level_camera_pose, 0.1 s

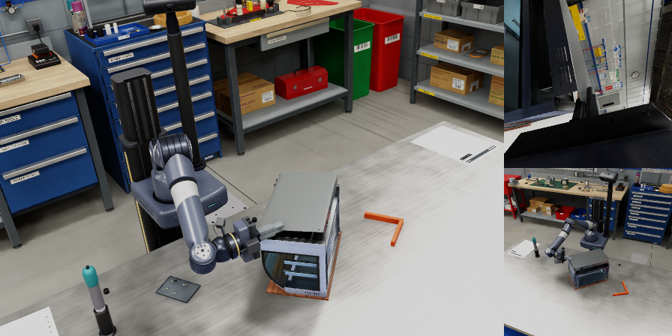R -2 860 1165, 91 -5 42, -5 -100 0, 0. Base. Camera 1088, -4 50 87, 100 9 0
R500715541591495542495400500000 B500500500

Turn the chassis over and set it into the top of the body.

R500716541591494542494400499001
